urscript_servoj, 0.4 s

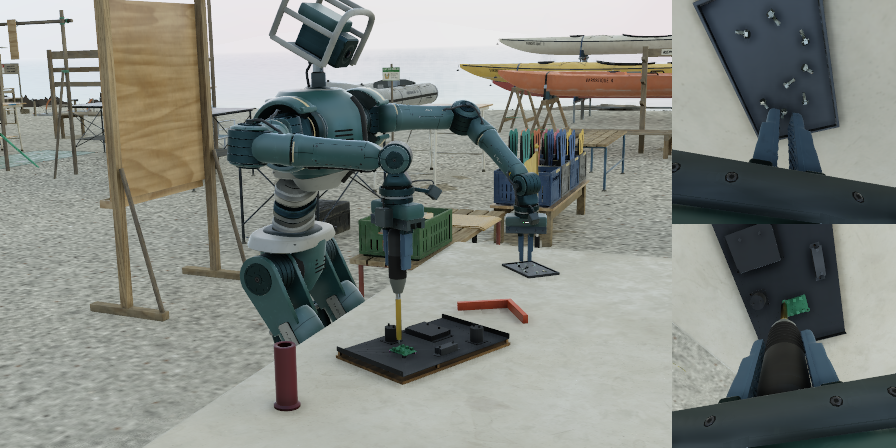R joints 100 76 -104 94 -88 85 -46, 432 -453 960, 0 1 -100, 89 -46 0, 36. L joints 90 46 -126 80 -85 57 -41, 493 336 790, -2 6 -100, -97 -25 0, 11. Torso joints 406. Base. Camera 1062 -1982 1379, -44 88 -20, 90 44 -3
servoj([1.7475, 1.3348, -1.8205, 1.6468, -1.5322, 1.4825, -0.7979]) # right
rq_move(170) # right
servoj([1.5719, 0.7948, -2.1993, 1.3981, -1.4919, 0.9990, -0.7237]) # left
rq_move(230) # left
set_torso([0.406])
set_base([0.000, 0.000, 0.0000])

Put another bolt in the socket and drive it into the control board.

servoj([1.7497, 1.3355, -1.8190, 1.6485, -1.5321, 1.4858, -0.7969]) # right
rq_move(254) # right
servoj([1.5511, 0.7818, -2.1945, 1.3832, -1.4927, 0.9809, -0.7215]) # left
